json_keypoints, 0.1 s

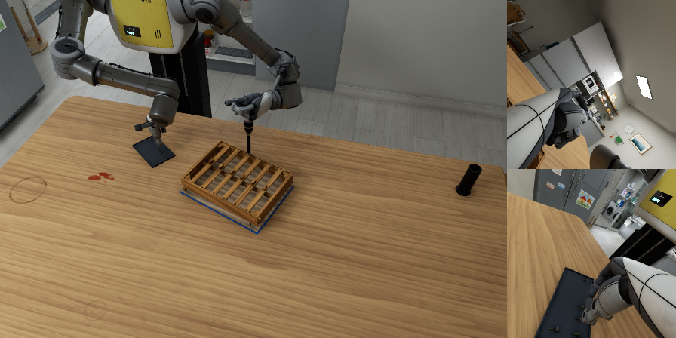R 438 148 812, 3 -3 -100, -76 -65 -1, 0, tips 18 41 122, 19 60 124, 7 47 80, -11 44 72. L 451 424 1056, 21 -96 17, -97 -23 -9, 0, tips 25 -82 121, 25 -85 102, 5 -35 63, -13 -33 58. Base. Camera 1395 764 1816, -66 -18 -73, -25 97 -1
{"right": {"points": [433.6, 151.2, 931.8, 445.1, 154.5, 811.9, 429.9, 141.5, 811.8], "thumb": [18.2, 41.4, 122.0], "index": [19.2, 60.4, 123.6], "middle": [6.8, 46.7, 80.2], "ring": [-10.9, 43.7, 71.5]}, "left": {"points": [425.6, 540.0, 1035.6, 441.1, 422.2, 1054.9, 460.5, 426.7, 1056.8], "thumb": [25.0, -82.2, 120.5], "index": [25.0, -85.5, 101.9], "middle": [5.3, -35.2, 63.1], "ring": [-12.6, -32.7, 58.3]}, "base": [0.0, 0.0, 0.000]}

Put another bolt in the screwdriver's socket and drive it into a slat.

{"right": {"points": [433.9, 151.0, 930.8, 445.4, 154.3, 811.0, 430.2, 141.3, 810.8], "thumb": [17.7, 41.4, 122.0], "index": [18.6, 59.8, 123.7], "middle": [6.7, 46.6, 79.7], "ring": [-10.9, 43.7, 71.0]}, "left": {"points": [425.4, 539.8, 1036.6, 440.9, 421.9, 1055.4, 460.3, 426.4, 1057.3], "thumb": [28.2, -95.3, 109.7], "index": [24.6, -78.8, 100.7], "middle": [5.2, -39.2, 60.2], "ring": [-12.2, -35.0, 55.4]}, "base": [0.0, -0.2, 0.000]}
